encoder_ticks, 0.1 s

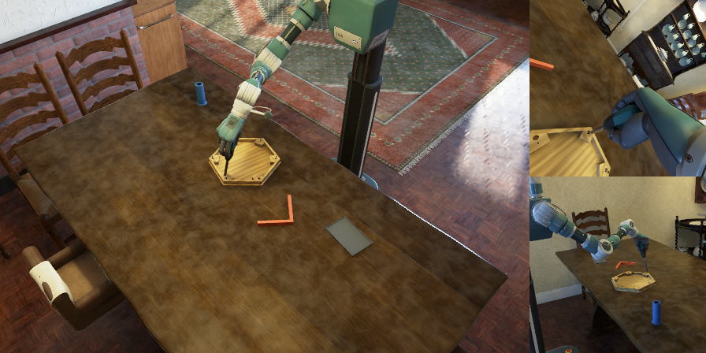R joints 47 11 -43 74 14 -70 20, 694 -24 951, 10 -16 -98, 96 27 5, 26, tips 15 25 124, 23 65 125, 6 67 125, -10 43 56, -22 42 51. Torso joints 793. Base. Camera 1360 918 2011, -46 -52 -72, -73 68 -2
2588,2171,1562,2890,2211,1246,2274,26,15,25,124,23,65,125,6,67,125,-10,43,56,-22,42,51,793,0,0,2048

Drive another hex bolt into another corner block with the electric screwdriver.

2585,2171,1561,2887,2210,1252,2274,11,17,55,113,21,51,120,5,51,118,-10,43,56,-22,42,51,793,0,0,2048
